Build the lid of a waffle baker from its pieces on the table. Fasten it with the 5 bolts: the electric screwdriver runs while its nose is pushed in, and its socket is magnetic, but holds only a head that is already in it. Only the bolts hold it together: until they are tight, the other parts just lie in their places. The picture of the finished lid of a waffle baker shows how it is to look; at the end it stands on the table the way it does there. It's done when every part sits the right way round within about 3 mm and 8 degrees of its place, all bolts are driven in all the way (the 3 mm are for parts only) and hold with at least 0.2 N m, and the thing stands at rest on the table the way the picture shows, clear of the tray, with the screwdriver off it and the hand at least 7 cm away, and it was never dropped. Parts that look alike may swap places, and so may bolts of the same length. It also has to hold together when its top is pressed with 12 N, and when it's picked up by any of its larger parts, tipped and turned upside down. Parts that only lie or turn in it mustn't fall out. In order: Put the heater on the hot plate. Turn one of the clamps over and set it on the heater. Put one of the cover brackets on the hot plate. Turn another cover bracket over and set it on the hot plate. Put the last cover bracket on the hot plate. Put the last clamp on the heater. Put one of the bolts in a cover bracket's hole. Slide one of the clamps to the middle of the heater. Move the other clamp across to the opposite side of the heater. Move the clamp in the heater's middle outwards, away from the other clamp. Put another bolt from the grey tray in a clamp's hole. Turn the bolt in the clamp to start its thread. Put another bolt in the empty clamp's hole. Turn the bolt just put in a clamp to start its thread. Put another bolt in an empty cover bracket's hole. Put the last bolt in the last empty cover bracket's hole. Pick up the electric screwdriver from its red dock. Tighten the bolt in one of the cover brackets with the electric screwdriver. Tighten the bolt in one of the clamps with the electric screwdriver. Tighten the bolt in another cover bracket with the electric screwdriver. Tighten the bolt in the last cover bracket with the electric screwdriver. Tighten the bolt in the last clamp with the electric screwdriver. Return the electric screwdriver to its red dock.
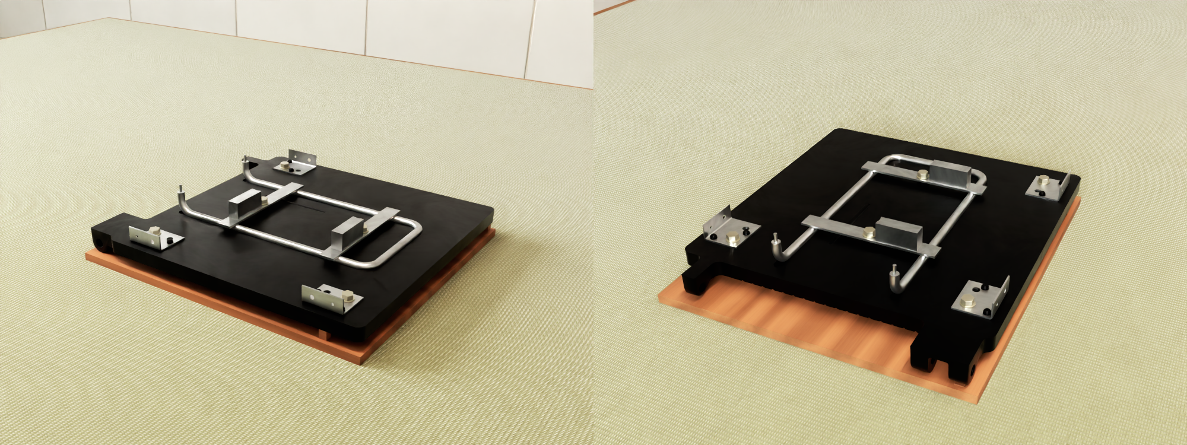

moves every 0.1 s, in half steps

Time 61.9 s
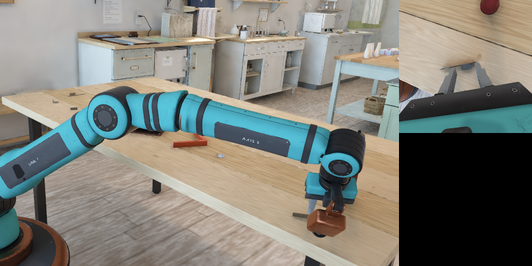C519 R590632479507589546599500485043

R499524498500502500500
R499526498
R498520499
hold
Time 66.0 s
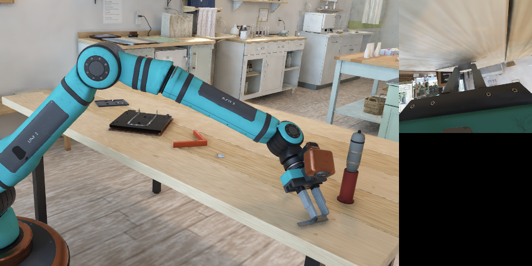C519 R590634479534561428590501543027

R499498498
R499500498
hold
R498502499
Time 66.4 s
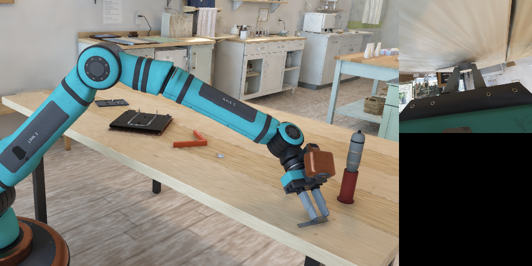C519 R591635479533561428590501543027

R498502499
R498502499
R498496499
hold
hold
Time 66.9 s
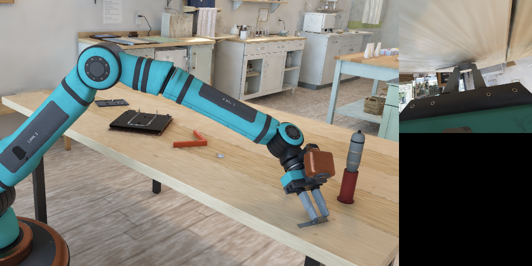C519 R591635479534561428590501543027

hold
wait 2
R498496499500500500516
hold
hold
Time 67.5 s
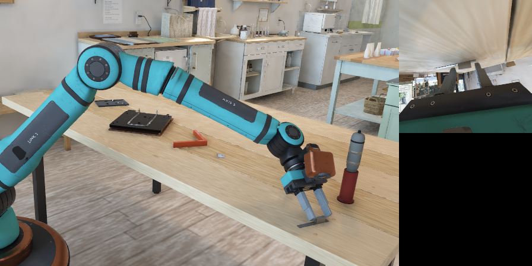C519 R591635479534561428590501543043

hold
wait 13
R496498499509500505500
R496498501526500511500
R496498499544498521500
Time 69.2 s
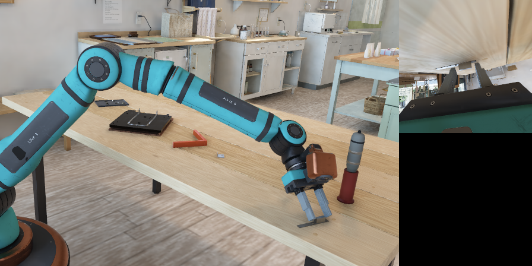C519 R590635479531569434590501543043

R498498501557498527500
R498500499564496531503
R498502501567496534500
R498504501565494533493
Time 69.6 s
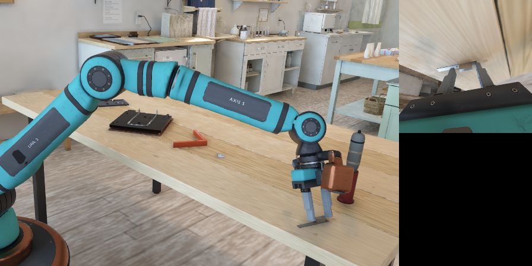C519 R590636479517592465589501545046

R497504503564494533500
R498504501554496528492
R498504501543498523500
R498502501527498514500
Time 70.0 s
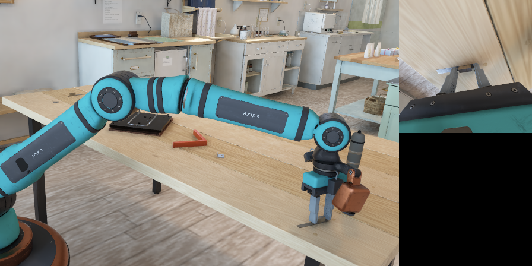C519 R591637480502600496588500547038

R496500501514500508500
R496496499505500504462
hold
hold
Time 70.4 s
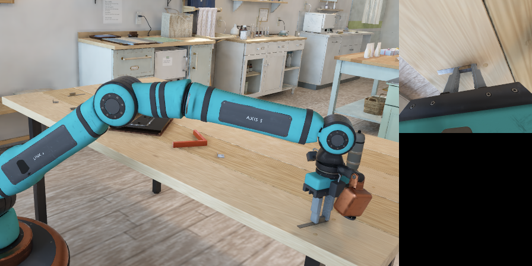C519 R590637480499600500588501548028

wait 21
R498494501
R498486501
R498476501
R493466504500498500500
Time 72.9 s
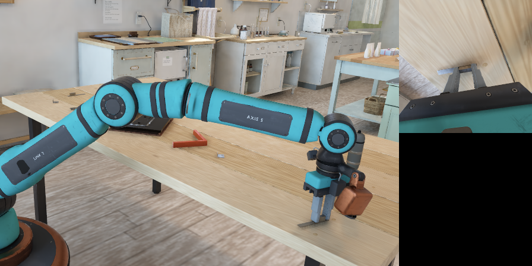C519 R590636480499600500588501547028

R486458513500494500500
R472454534500486500500
R457454556501478498500
R439458576501470498500
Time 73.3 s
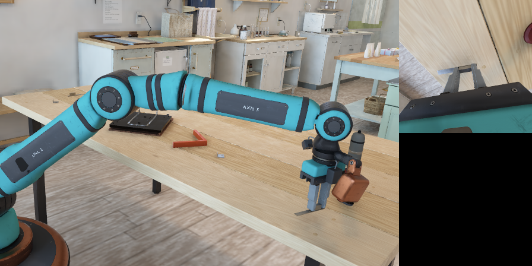C519 R587629485499600500584501554028

R429468590500466500500
R424482599500464500500
R423490603500462500500
R419492602500462500500
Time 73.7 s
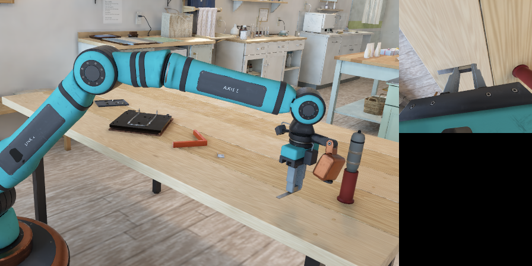C519 R576626499500600499573501568028

R417492601500462500500
R417494601500462500500
R418494599500462500500
R416494597502462501500
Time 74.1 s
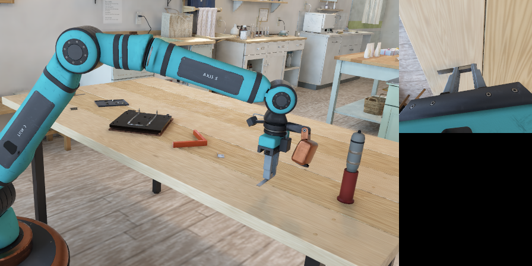C519 R562626517500600499555501584028

R416492597502462501500
R418490597502462501500
R422490600500462500500
R422492600500462500500
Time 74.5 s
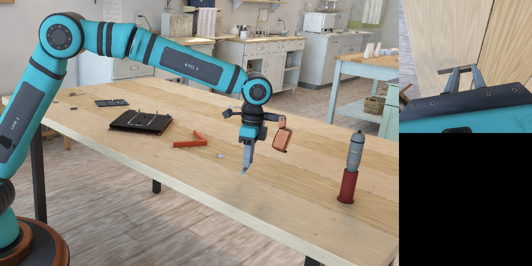C519 R547625537500600499531501595028

R421494602500462500500
R417496603500462500500
R417496603500462500500
R419494602502462501500
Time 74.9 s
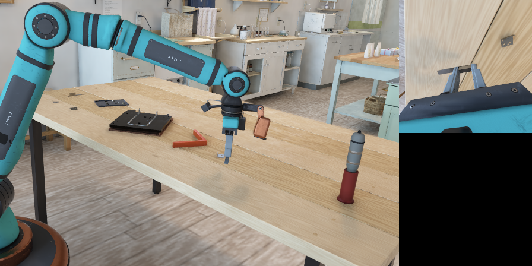C519 R533625555501600498508502600028

R424492601502462501500
R424492601502462501500
R424492601500462500500
R424492601500462500500
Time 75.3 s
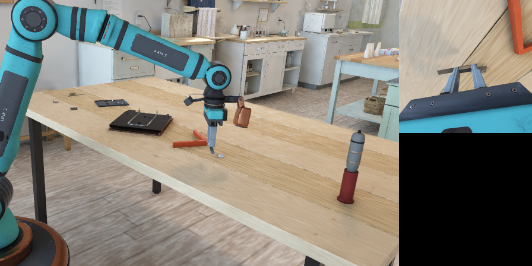C519 R521624571501600499487501599028

R424492601500462500500
R424494599502462501500
R422494599502462501500
R422496600502462501500
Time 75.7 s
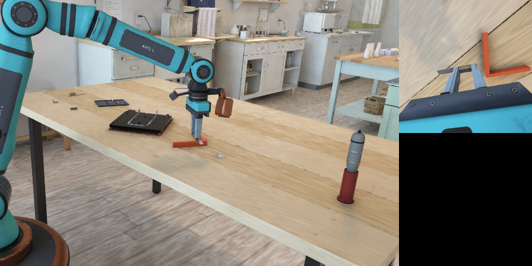C519 R506623591501600499461502592028

R419494604500462500500
R417494603500462500500
R417494601502462501500
R420494598502462501500
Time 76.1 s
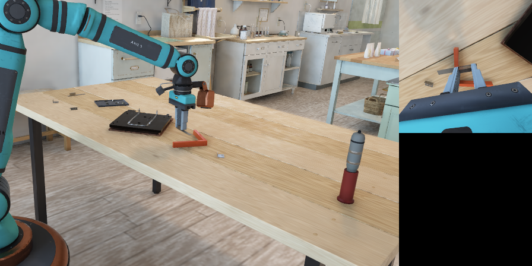C519 R494623607502600499443502582028

R424496599501462502500
R424494601499462502500
R422494600500462500500
R420492600502462501500
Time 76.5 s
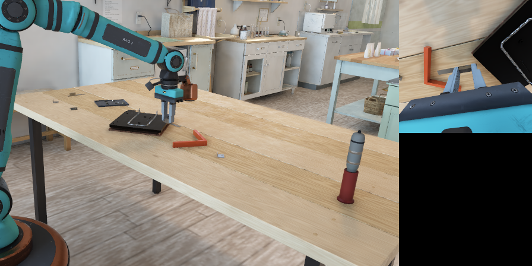C519 R479623626502600499424502565028

R418492597502462501500
R420492598502462501500
R420494598502462501500
R422494600502462501500
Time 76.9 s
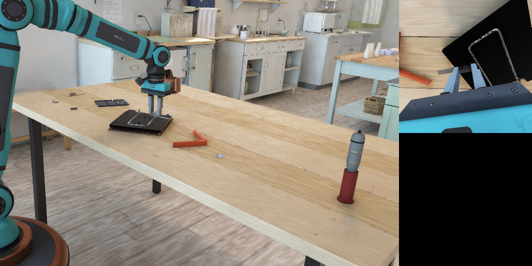C519 R465622644502600500411502545028

R424498599502464501500
R432504593500466500500
R443514577500470500500
R458524559501476502500
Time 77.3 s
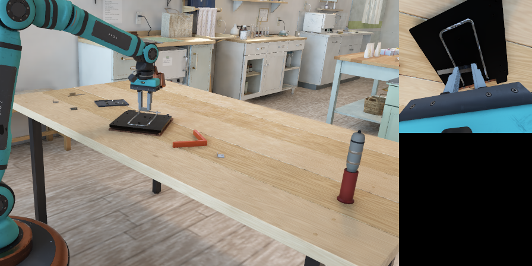C519 R453623660502600500403502525028

R470530541501482502500
R482530526502488501500
R487522515500492500500
hold
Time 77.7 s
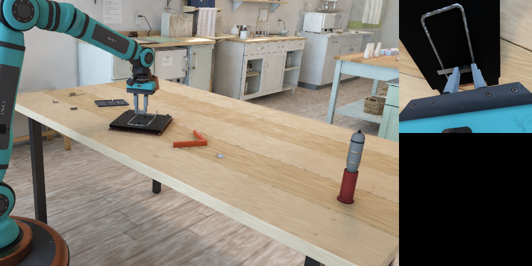C519 R449628666502600500401502516028

R498502501
hold
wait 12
R498500499
R498502501
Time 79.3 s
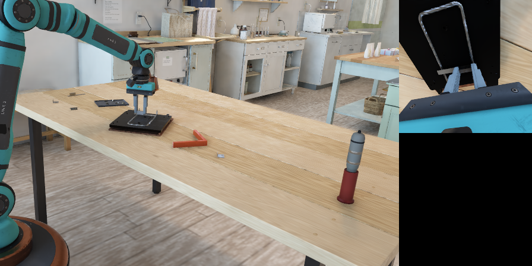C519 R449629666501600500401501515028

R498504501
R498506499
R499506498
R499504498
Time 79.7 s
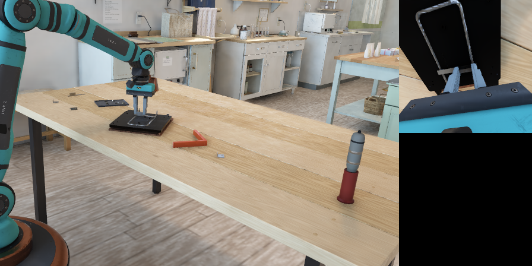C519 R449630667501600500401501515028

R499502498
R499498498
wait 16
R498498499500500500514
R498498499500500500510
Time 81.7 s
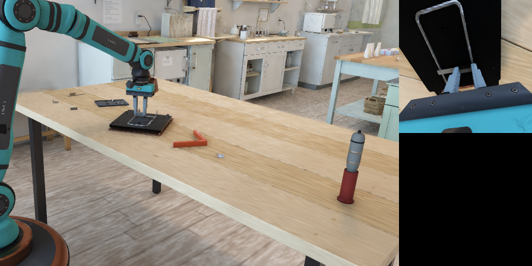C519 R449630667501600500401501515028

hold
hold
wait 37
R500492500
R500484500
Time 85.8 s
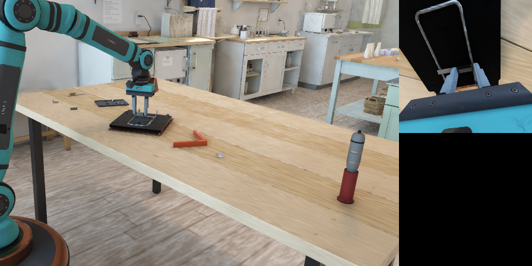C519 R448630667501600500401501515038

R502474499
R506468493
R521468479500502500500
R543474458500506500500
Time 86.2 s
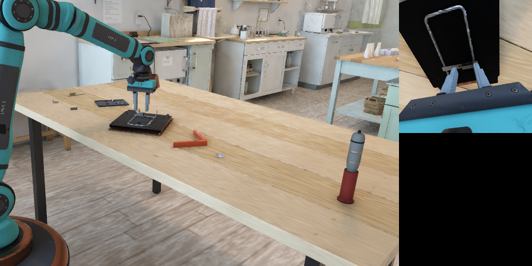C519 R450625665501600500401501516038

R566482437500510500504
R580488423500514500500
R589488415500516500497
R591488414500516500500
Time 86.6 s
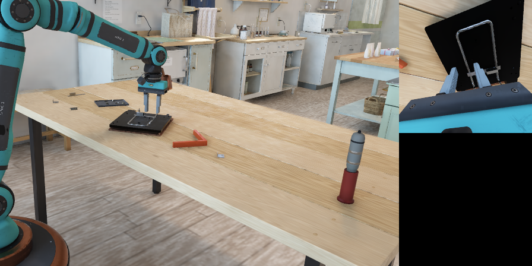C519 R465623652501600500403501524038

R592488412500516500500
R592490412500516500500
R594490410499514498500
R598490411499514498500
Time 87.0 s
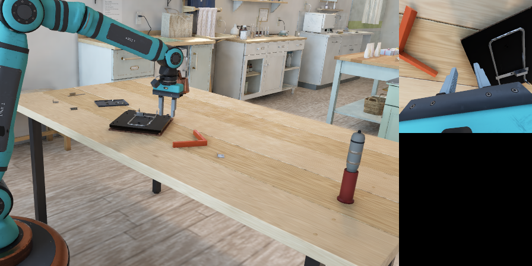C519 R481621637501600501405500533038

R597490413499516498505
R595490413500516500500
R593488412500516500497
R592486410498514499500
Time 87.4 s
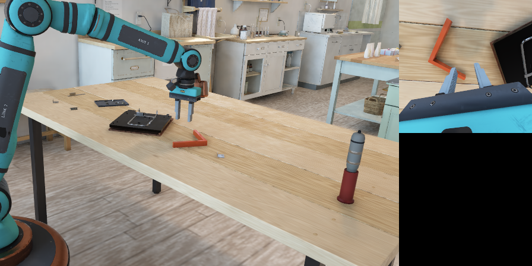C519 R498620621500600501409500542040

R594486410498514499500
R594488410498514499500
R595490413498516499500
R593492414498516499500
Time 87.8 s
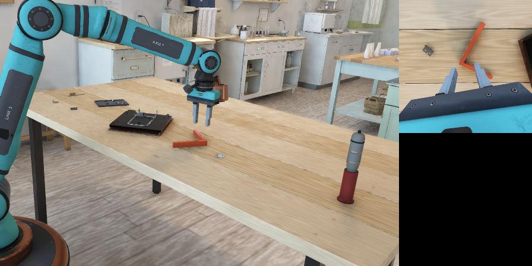C519 R515618605500600500413500550040

R589494419498514499505
R583498422501514498500
R571504433501512498497
R555516445501510498500
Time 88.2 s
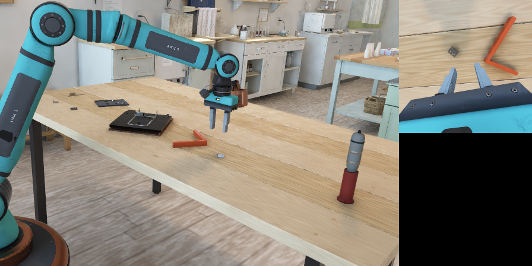C519 R529619592500600501418500557042

R538524463498506499500
R521526477498504499500
R509518490
R501508496
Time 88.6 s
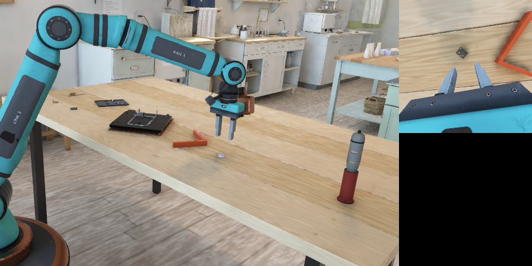C519 R533623588500600500419500559042

hold
hold
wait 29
R498496499500502500500
R497496497500514500500
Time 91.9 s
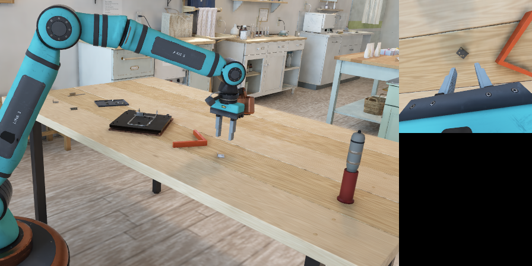C519 R533623588500600500420500559042

R495496495500530500500
R492502492500546500500
R491510489501556498500
R491518489501562498500
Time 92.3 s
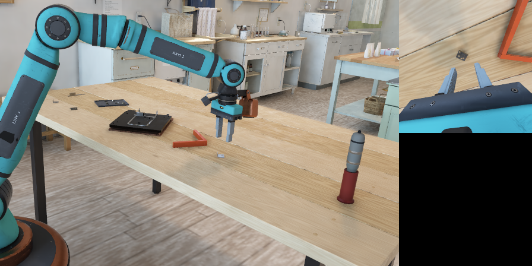C519 R533625587501600500439500579042

R489524487500564500500
R491526487500566500500
R489526487500564500500
R490524491498560499500
